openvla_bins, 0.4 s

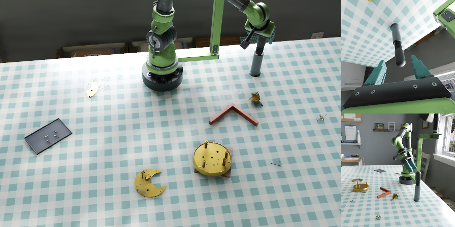R 337 -287 1534, 26 15 95, -87 -39 30, 69. Camera 1974, 0 -65 -76

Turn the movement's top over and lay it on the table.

119 177 106 129 133 180 207
